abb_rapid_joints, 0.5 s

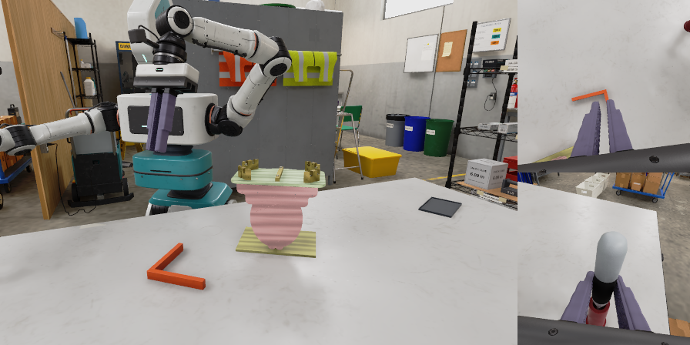R joints 77 34 -58 60 -86 54 -31, 746 -165 152, 59 60 -55, 71 -71 -1, 32. L joints 142 38 -123 84 -61 80 27, 547 238 280, 33 -6 -94, -17 -98 0, 12. Torso joints 212. Base. Camera 1144 597 409, -94 -22 -27, -23 97 0
T_ROB_R: MoveAbsJ [76.8,33.8,-58.1,59.7,-86.1,53.9,-30.7], vmax, fine, tool0;
T_ROB_R: g_MoveTo 32.0;
T_ROB_L: MoveAbsJ [142.1,37.8,-123.0,84.0,-60.8,80.2,27.0], vmax, fine, tool0;
T_ROB_L: g_MoveTo 11.5;
Set_torso [212.2];
Set_base [0.0,0.0,0.0];

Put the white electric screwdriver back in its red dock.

T_ROB_R: MoveAbsJ [75.5,34.2,-58.1,60.5,-86.1,52.8,-31.1], vmax, fine, tool0;
T_ROB_R: g_MoveTo 0.0;
T_ROB_L: MoveAbsJ [142.1,37.9,-123.0,84.1,-60.8,80.2,27.0], vmax, fine, tool0;
